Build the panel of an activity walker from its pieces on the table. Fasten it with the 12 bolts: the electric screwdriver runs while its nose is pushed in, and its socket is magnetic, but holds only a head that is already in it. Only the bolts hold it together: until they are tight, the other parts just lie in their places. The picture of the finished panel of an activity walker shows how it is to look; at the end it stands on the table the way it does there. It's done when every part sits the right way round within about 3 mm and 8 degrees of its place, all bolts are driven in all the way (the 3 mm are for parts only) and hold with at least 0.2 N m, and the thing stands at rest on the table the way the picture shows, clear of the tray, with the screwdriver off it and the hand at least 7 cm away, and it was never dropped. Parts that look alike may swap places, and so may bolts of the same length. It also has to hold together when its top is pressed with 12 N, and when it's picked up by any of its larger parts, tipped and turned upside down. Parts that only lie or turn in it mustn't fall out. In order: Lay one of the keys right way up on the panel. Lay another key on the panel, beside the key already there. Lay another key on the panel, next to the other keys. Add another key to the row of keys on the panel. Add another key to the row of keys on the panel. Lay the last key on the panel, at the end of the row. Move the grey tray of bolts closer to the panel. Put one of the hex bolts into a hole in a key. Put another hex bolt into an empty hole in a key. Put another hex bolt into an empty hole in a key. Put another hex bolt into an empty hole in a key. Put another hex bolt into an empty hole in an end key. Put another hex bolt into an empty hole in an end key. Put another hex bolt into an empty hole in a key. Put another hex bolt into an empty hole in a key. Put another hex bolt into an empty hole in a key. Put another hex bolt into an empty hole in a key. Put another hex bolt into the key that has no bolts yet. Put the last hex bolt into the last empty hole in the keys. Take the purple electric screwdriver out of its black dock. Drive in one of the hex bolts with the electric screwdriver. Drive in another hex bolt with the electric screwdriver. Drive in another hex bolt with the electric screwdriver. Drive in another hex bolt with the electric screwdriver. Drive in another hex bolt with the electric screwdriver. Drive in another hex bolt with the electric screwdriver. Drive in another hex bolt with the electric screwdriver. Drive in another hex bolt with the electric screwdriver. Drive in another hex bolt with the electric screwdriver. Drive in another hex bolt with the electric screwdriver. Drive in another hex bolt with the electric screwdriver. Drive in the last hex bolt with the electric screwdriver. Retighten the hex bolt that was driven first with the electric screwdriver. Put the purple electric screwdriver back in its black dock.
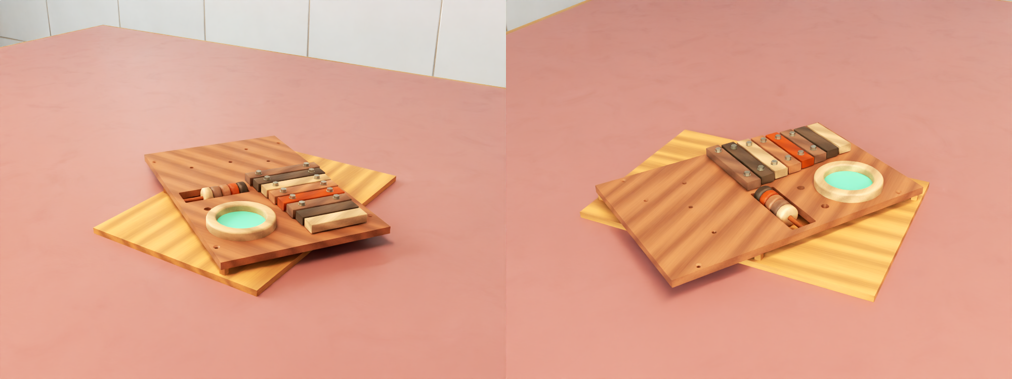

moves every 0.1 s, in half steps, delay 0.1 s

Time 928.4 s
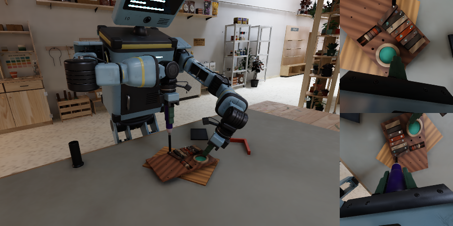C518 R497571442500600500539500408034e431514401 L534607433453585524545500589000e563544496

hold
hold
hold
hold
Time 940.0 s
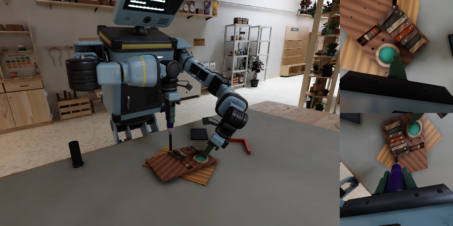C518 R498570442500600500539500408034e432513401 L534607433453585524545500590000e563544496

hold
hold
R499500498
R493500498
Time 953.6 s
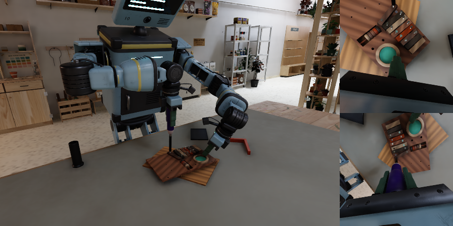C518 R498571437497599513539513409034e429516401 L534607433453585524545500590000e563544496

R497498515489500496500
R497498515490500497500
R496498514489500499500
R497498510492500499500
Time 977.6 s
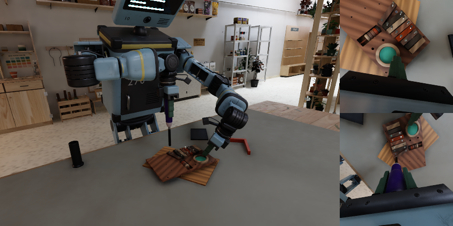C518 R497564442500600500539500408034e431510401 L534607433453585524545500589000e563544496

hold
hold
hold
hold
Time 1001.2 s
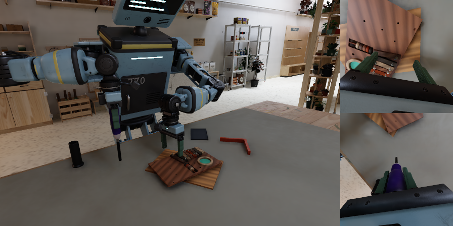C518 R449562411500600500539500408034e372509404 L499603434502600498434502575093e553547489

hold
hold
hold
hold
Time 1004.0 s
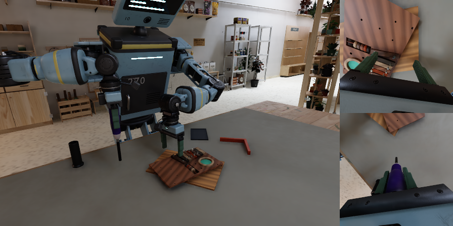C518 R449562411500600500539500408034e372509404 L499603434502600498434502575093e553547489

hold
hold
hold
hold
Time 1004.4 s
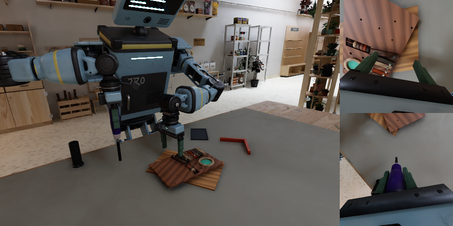C518 R449562411500600500539500408034e372509404 L499603434502600498434502575093e553547489

hold
hold
hold
hold
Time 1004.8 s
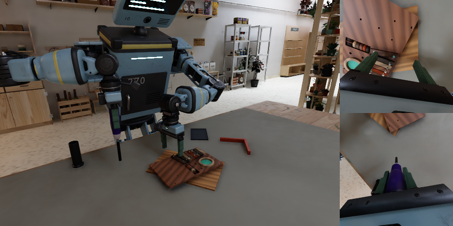C518 R449562411500600500539500408034e372509404 L499603434502600498434502575093e553547489

hold
hold
hold
hold
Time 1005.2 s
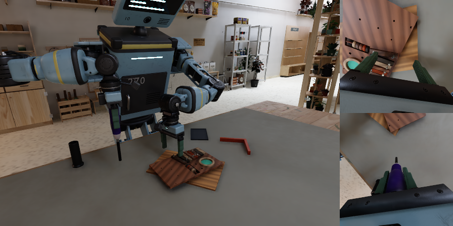C518 R449562411500600500539500408034e372509404 L499603434502600498434502575093e553547489

hold
hold
hold
hold
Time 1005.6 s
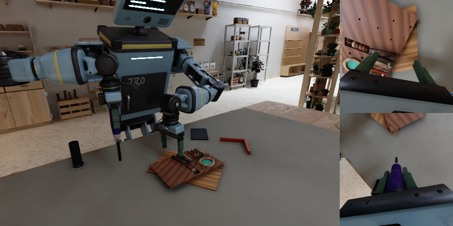C518 R449562411500600500539500408034e372509404 L499603434502600498434502575093e553547489

hold
hold
hold
hold
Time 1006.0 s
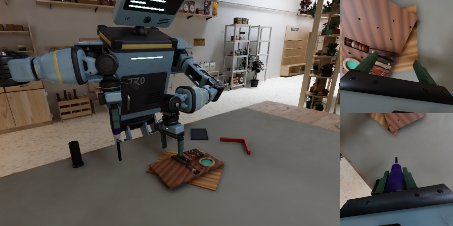C518 R449562411500600500539500408034e372509404 L499603434502600498434502575093e553547489

hold
hold
hold
hold
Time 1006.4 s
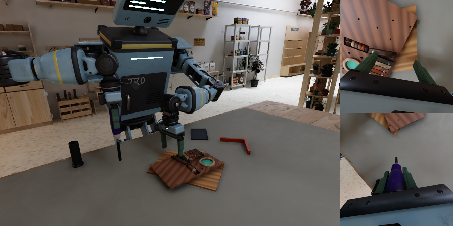C518 R449562411500600500539500408034e372509404 L499603434502600498434502575093e553547489

hold
hold
hold
hold
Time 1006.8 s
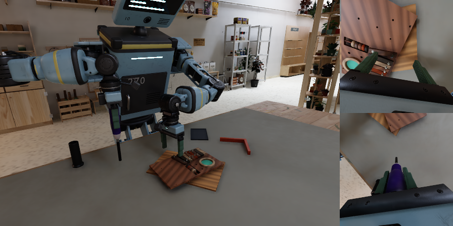C518 R449562411500600500539500408034e372509404 L499603434502600498434502575093e553547489

hold
hold
hold
hold
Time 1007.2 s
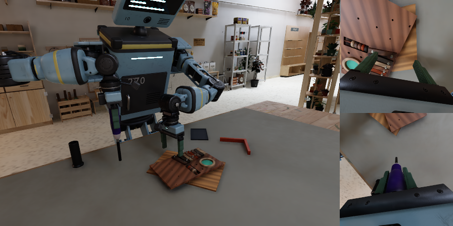C518 R449562411500600500539500408034e372509404 L499603434502600498434502575093e553547489

hold
hold
hold
hold
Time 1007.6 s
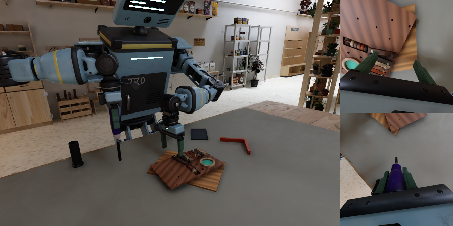C518 R449562411500600500539500408034e372509404 L499603434502600498434502575093e553547489

hold
L503500500500502500460
L510496497498506501460
L522492493497510505460
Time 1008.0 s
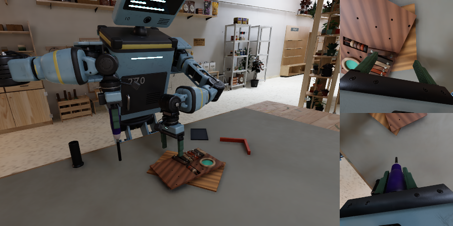C518 R449562411500600500539500408034e372509404 L499603434502600498435502576082e554547490

R500498500 L535488490493518511460
L548488487490526516460
L559490484489534521460
L563494483489540524468
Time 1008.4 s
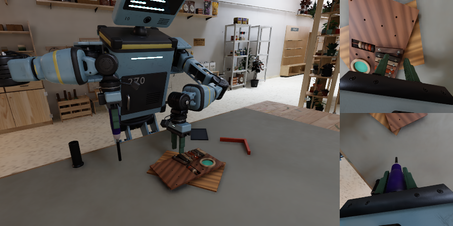C518 R449562411500600500539500408034e372509404 L508601432491599493448502585025e563545496

L562500484490540526500
L560504486493542526500
L560504486494542528500
L557502485497542528500
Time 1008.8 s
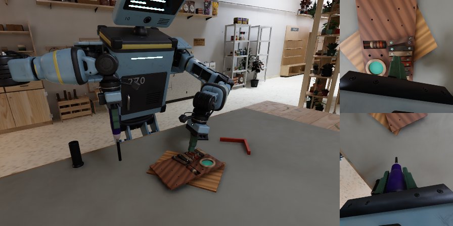C518 R449562411500600500539500408034e372509404 L520601429472596492473500596000e569545502

L554504485498540527500
L550506486499536524500
L544512488498528517500
L535516490499520511500
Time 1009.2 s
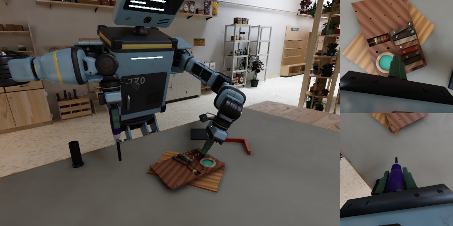C518 R449562411500600500539500408034e372509404 L534602425451587503504499600000e567544499

L523518494501510504500
L515516496501504502500
L509512498
L506506498
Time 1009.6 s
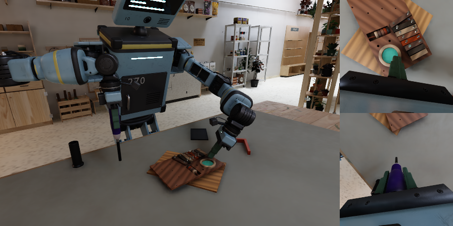C518 R449562411500600500539500408034e372509404 L538605424447585507512499599000e564544496

L502502499
hold
hold
hold
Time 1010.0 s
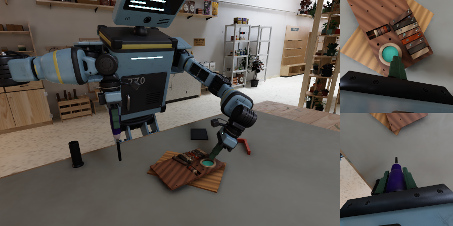C518 R449562411500600500539500408034e372509404 L539606424447585507512499599000e563544496

hold
hold
L500506500
L500514500
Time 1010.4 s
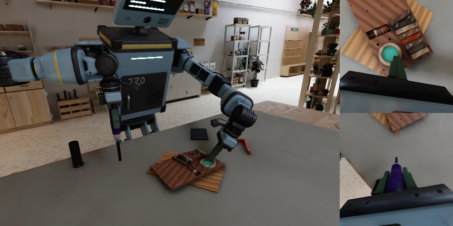C518 R449562411500600500539500408034e372509404 L539606424447585507512499599000e563544496

L500516500
L500514500
L501518502
hold
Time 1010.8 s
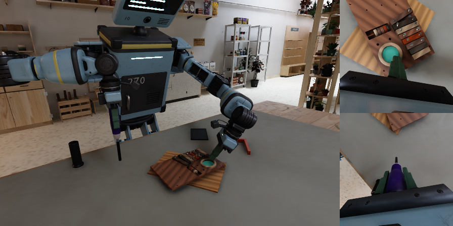C518 R449561411500600500539500408034e372509404 L539607424447585506512500599000e562545495

hold
hold
L500516503
hold
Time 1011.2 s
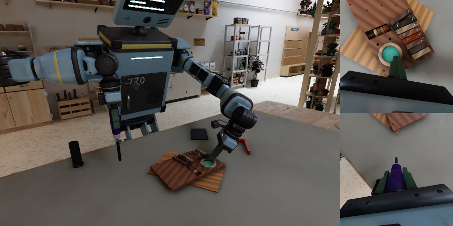C518 R449562411500600500539500408034e372509404 L539607424447584507512500599000e562545495

hold
hold
hold
hold
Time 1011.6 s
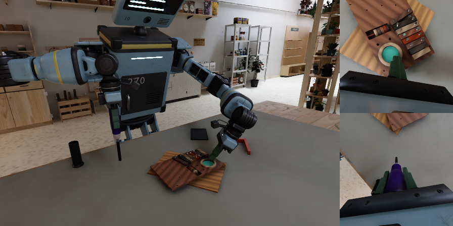C518 R449562411500600500539500408034e372509404 L539607424447585507512500599000e562545495

Le482532506
hold
hold
hold
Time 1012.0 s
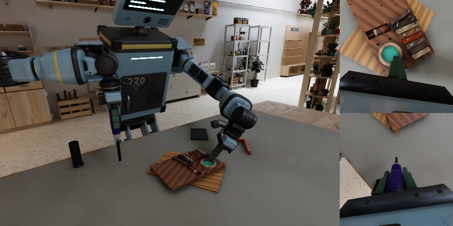C518 R449562411500600500539500408034e372509404 L539607424447585507512500599000e560548496

hold
hold
hold
hold
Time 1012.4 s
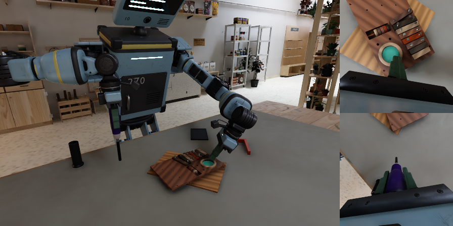C518 R449562411500600500539500408034e372509404 L539607424447585506512500599000e560548496

hold
hold
hold
hold
